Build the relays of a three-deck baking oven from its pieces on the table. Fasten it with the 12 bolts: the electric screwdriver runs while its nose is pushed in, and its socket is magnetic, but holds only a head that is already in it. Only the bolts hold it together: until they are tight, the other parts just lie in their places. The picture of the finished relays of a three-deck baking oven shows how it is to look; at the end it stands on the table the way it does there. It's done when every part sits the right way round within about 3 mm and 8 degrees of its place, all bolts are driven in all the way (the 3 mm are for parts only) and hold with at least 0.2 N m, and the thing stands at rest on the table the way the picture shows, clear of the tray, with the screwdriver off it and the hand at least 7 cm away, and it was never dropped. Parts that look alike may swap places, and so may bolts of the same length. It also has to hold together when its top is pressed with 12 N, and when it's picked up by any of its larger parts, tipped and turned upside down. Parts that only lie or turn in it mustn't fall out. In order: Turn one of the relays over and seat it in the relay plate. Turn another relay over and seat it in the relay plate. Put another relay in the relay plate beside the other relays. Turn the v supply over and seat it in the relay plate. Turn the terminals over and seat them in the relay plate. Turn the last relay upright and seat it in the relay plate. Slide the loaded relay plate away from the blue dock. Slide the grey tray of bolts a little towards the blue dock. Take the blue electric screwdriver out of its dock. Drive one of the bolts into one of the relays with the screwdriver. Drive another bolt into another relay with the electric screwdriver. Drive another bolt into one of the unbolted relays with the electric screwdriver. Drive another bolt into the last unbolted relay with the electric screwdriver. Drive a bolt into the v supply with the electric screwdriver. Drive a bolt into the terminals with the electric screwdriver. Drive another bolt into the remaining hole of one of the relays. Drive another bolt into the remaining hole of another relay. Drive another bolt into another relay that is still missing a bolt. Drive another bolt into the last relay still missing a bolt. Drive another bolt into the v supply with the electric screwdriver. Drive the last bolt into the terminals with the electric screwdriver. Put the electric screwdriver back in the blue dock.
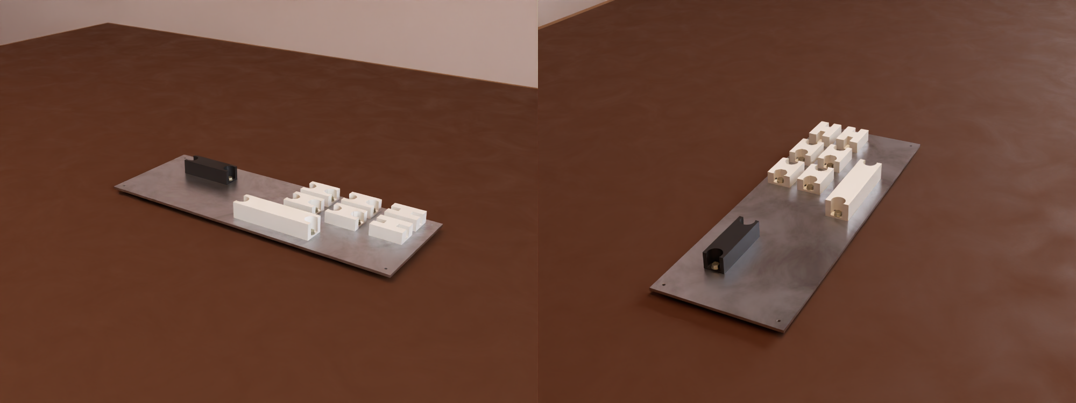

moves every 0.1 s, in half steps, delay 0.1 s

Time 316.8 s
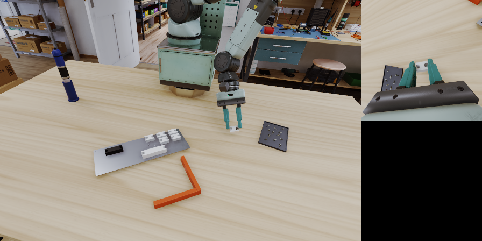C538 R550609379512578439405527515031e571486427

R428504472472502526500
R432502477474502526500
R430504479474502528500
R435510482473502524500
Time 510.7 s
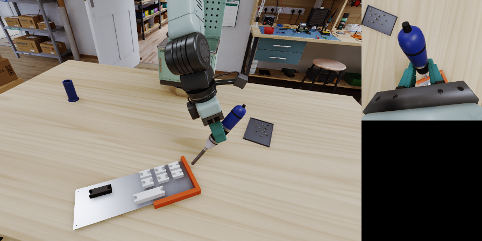C538 R532586346541591501509497400033e500475403

R597506536516496514500
R597508536514498515500
R594510541514498515500
R591512546513498517500
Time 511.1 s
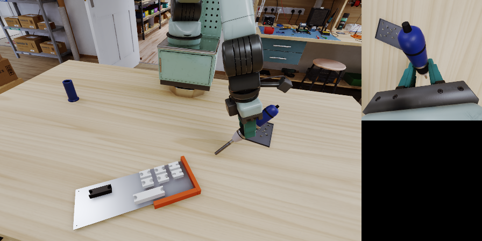C538 R554588354530595513510510401033e520476403

R587514547510500520500
R588516551508500521500
R582518552506500521500
R581518557504500522500
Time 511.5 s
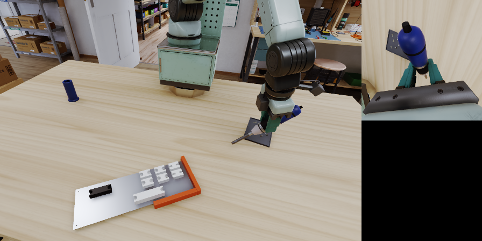C538 R573592365515597520509519402033e539479407

R581520561502500522500
R575520563497500521500
R574522567496500522500
R572522568492500523500
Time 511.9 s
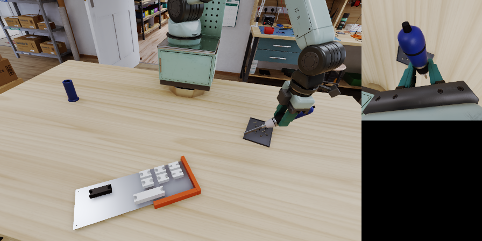C538 R590597378499598520505520402033e558483416

R571520570490500523500
R566518569487502520500
R567518573484502519500
R563518572482500517500
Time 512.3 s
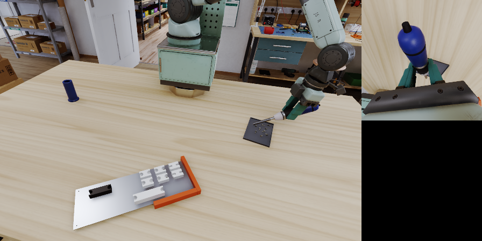C538 R605601394482598511501512401033e575488431

R552522565483500515500
R538526548486500510500
R520522528493500506500
R509510512
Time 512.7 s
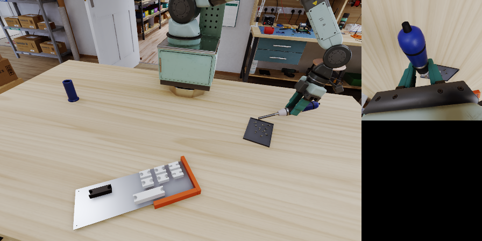C538 R615607406473596500500500400033e587495447

R502500501500500500500
hold
hold
R500498500
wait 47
R497502490
